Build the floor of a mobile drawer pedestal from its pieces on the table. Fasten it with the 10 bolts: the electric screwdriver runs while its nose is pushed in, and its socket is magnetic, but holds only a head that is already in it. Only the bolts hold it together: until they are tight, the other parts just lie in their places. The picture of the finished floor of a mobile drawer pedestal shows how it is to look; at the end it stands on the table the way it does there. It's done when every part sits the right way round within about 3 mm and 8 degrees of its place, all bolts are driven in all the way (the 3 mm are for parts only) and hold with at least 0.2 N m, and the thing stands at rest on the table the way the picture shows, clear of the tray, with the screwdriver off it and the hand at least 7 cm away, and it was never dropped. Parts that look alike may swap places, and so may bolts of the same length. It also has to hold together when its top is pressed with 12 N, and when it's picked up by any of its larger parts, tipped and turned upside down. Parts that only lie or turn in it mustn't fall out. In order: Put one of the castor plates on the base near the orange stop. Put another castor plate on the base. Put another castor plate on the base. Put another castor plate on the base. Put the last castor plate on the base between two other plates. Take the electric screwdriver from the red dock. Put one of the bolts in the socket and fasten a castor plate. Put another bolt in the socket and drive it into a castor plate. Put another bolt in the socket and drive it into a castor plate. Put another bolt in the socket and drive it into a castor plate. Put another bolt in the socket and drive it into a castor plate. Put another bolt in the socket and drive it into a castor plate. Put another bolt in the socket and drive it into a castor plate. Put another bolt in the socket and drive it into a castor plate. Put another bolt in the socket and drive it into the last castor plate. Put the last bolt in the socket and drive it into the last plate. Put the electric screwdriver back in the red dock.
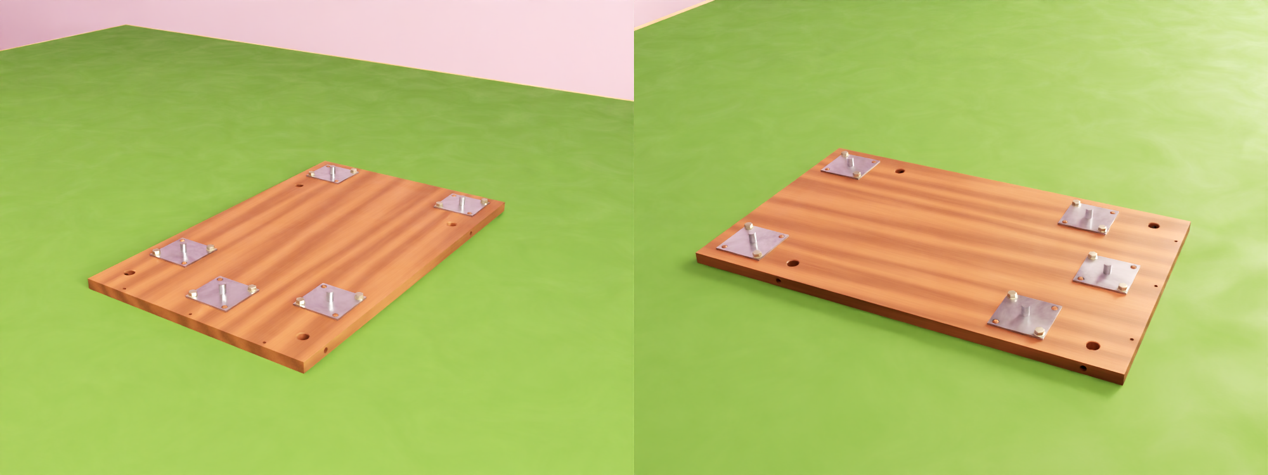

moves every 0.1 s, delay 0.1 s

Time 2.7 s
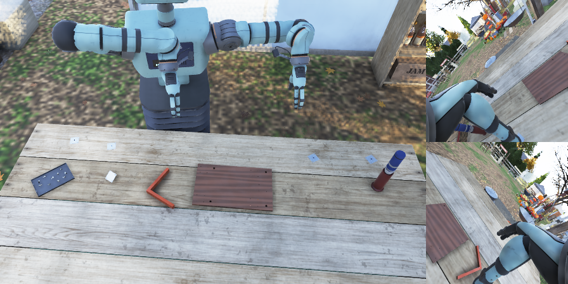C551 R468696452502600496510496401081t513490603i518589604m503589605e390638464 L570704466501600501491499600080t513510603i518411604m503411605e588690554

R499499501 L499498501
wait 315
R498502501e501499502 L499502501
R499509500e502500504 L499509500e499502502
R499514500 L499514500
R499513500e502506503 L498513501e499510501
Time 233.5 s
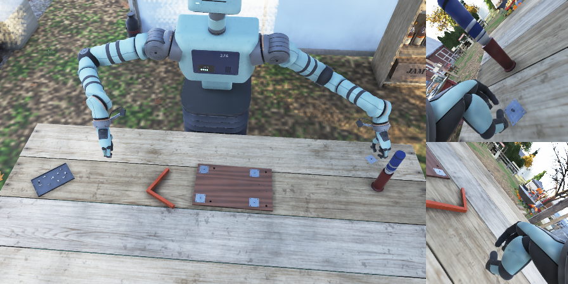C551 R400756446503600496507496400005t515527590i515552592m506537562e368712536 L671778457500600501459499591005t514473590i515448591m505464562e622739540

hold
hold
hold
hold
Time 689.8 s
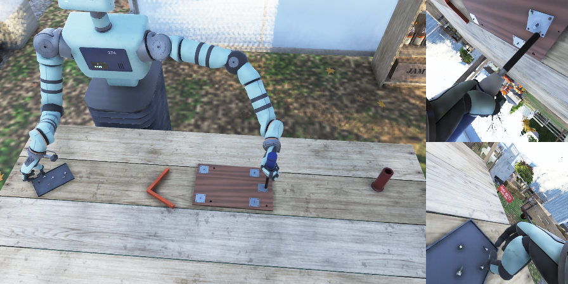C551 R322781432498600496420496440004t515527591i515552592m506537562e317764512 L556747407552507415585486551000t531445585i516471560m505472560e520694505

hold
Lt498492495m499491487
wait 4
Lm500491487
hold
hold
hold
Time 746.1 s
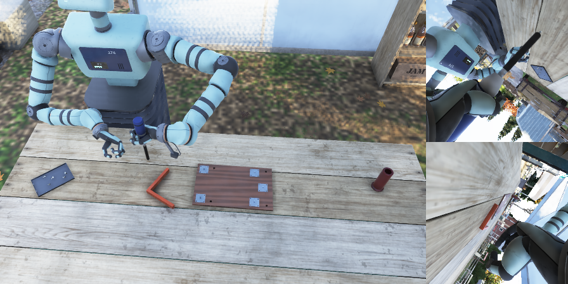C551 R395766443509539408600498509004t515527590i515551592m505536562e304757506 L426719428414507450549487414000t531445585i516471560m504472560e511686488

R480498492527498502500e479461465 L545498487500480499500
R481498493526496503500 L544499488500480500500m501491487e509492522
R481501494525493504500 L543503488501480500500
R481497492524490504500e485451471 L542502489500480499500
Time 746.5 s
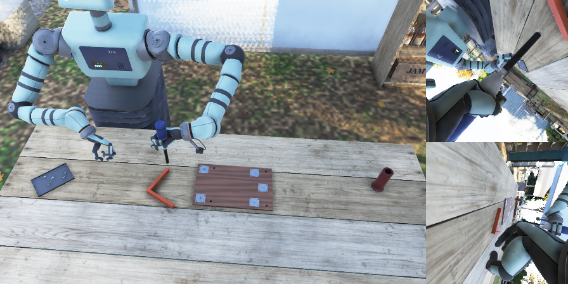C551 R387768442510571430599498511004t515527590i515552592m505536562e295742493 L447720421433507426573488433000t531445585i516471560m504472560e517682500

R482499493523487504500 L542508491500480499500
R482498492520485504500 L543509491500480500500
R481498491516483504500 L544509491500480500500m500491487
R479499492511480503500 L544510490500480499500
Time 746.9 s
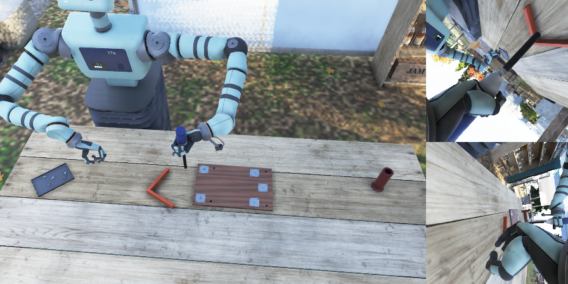C551 R378768439514590460596498529004t515527590i515552592m505536562e290722483 L467723414458507409590487458000t531445585i516471560m505472560e519680508

R476499491506477502500 L543510489500480499500
R473501491503475501500 L543509490501480500500
R472502492501474500500 L543509492501480500500
R473502492500474500500 L544509494500479499500
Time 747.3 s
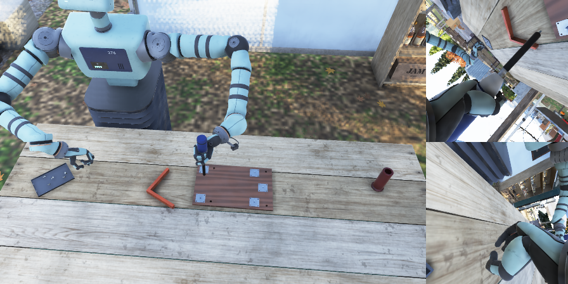C551 R368769435522595476581496559004t515527590i515552592m505536562e291719480 L489728408487507401598487486000t531445585i516471560m505472560e520681511

R473502492500474500500 L545509495500479499500
R473501492501474502500 L544509495500480500500e500503497
R474501492501474504500 L543508494500480500500
R473502492503478507500 L543509492500483500500m499491487
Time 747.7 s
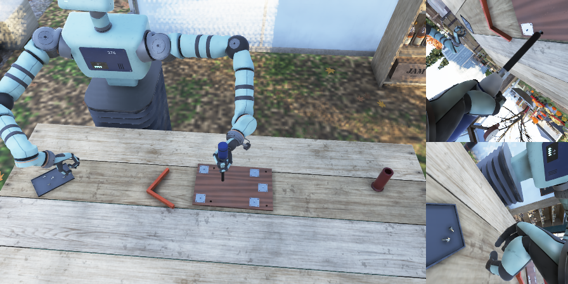C551 R357770430530595487551496586004t515527590i515552592m505536562e296717477 L510732405517506402598487516000t531445585i516471560m505472560e521682512

R472503492504482511500 L542512492501487500500
R470505491504488514500 L537512492501492500500t497492495
R468510491504494516500 L530513493
R469514494503498515500 L520513496
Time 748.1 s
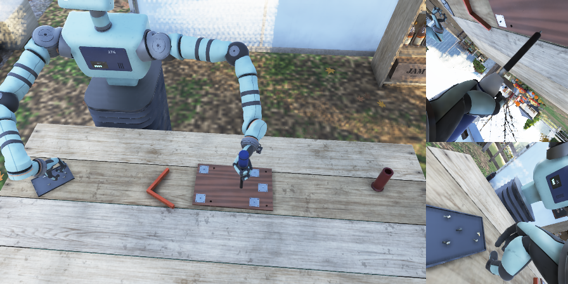C551 R345772426518598500527495596004t515527590i515552592m505536562e305713471 L530738400535507407593487534000t531445585i516471560m504472560e520687508

R472516496502499513500 L511514499m500491487
R480514499501499509500 L504511501
R490511501500500505500 L501506502
R496506502 L500501502t498492495
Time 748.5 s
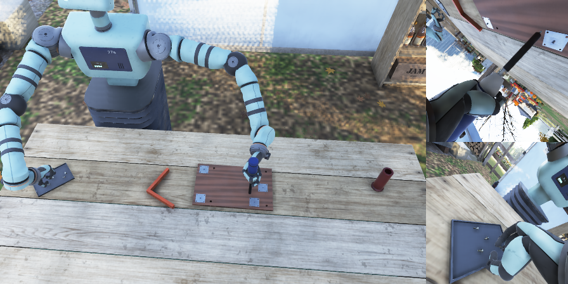C551 R333779424501600505525495597004t515527590i515552592m505536562e313714469 L537745399536507407593487535000t530445586i516471560m504472560e519694503

hold
R499499502
L498497501
hold
hold
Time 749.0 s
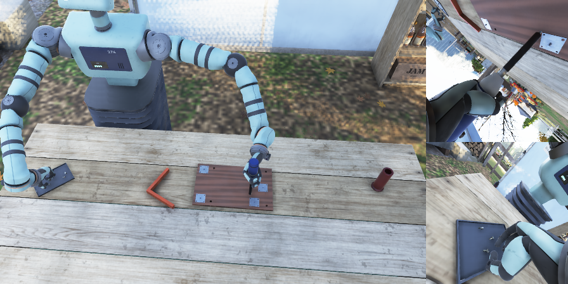C551 R332781424499600504525496597004t515527590i515552592m505536562e314715469 L537746399536507407593487535000t530445586i516471560m504472560e519695503

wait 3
R499498502
Lm501491487
hold
hold
Lm500491487
Lt498492495
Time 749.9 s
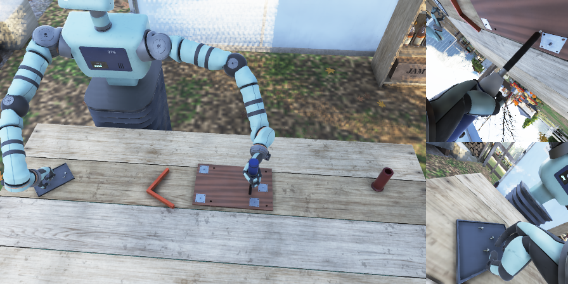C551 R332781424499600504525496597004t515527590i515552592m505536562e314715469 L537746399536507407593487535000t530445586i516471560m505472560e519695503

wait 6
Lm499491487
hold
Li502493482
hold
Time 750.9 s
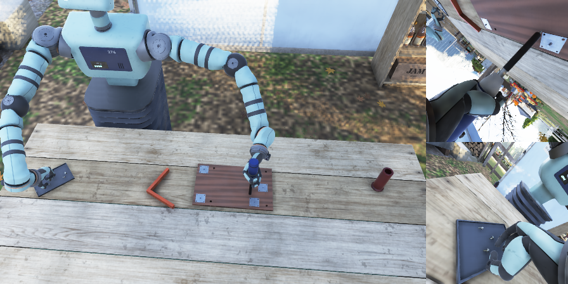C551 R332781424499600504525496597004t515527590i515552592m505536562e314715469 L537746399536507407593487535000t530445586i516471560m504472560e519695503

hold
Lt498492495m500491487
hold
hold
Lt498492495
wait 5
Li501493483
hold
hold
hold
hold
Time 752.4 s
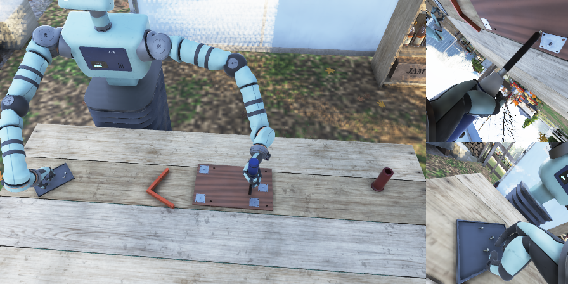C551 R332781424499600504525496597004t515527590i515552592m505536562e314715469 L537746399536507407593487535000t531445586i517471560m505472560e519695503

Lm500491487
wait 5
L499497501
L500499498
L501500495
L500499496
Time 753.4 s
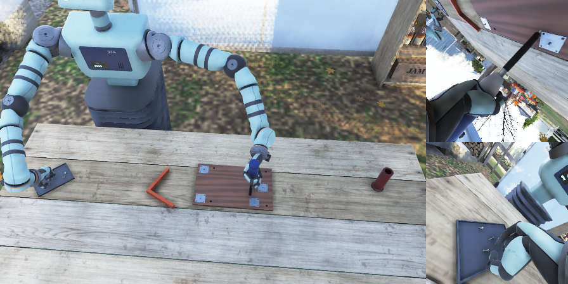C551 R332781424499600504525496597004t515527590i515552592m505536562e314715469 L538746398536507407593487535000t531445586i517471560m505472560e519696502

L499499498501499501500
L499499499
L498499501500500500500
L498499502
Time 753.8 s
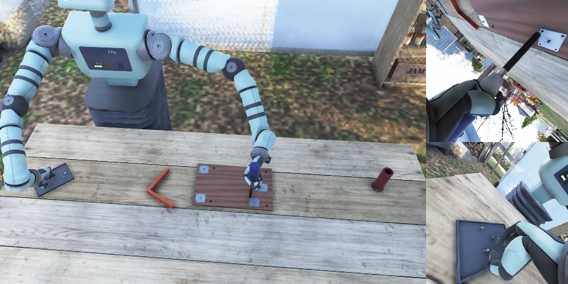C551 R332781424499600504525496597004t515527590i515552592m505536562e314715469 L538747396536507407593487535000t531445586i517471560m505472560e518697500

L499499502
L499500502
hold
L499500501
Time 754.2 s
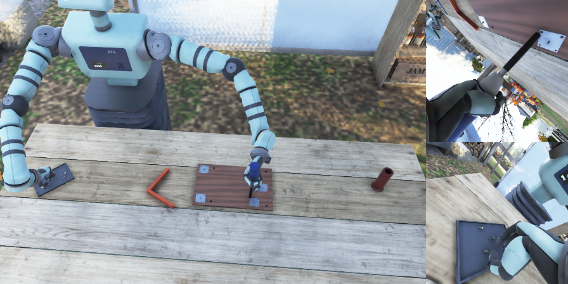C551 R332781424499600504525496597004t515527590i515552592m505536562e314715469 L538748396536507407593488535000t531445586i517471560m505472560e518698500

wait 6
Lt497492495
Li501493483
hold
hold
L499498501m500490488
hold
L500499501
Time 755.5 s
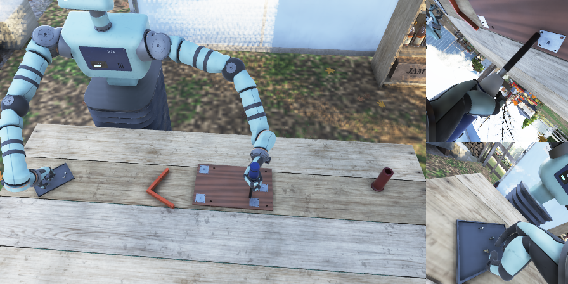C551 R332781424499600504525496597004t515527590i515552592m505536562e314715469 L538748396536508407593488535000t530445586i516471560m505472560e518698500

L501499501
L502499501
hold
hold
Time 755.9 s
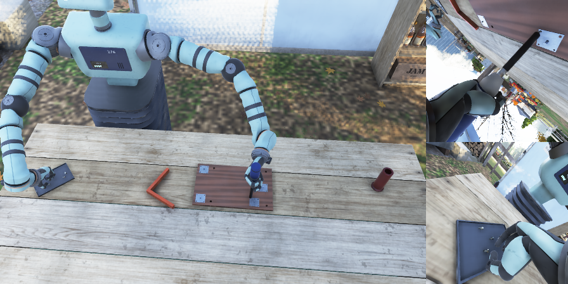C551 R332781424499600504525496597004t515527590i515552592m505536562e314715469 L539748396536508407593488535000t530445586i516471560m505472560e517698500

L498499501
Le499499496
hold
L498497502m500491487
